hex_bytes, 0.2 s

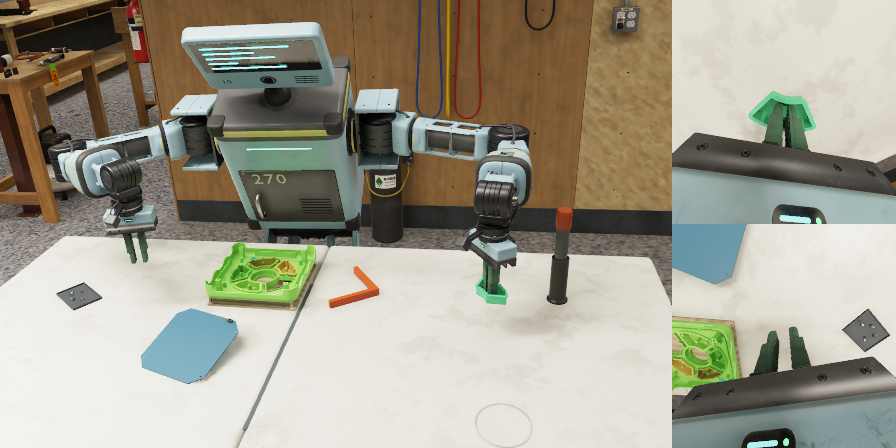R -515 710 1396, 1 100 0, -99 0 -10, 16. L 284 750 1235, 0 100 -1, -34 1 94, 6. Base. Camera 868, -3 42 91, 100 7 0

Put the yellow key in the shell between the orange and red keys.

800800800800800800DAA9939747BA80C7FF93BFFC800800800
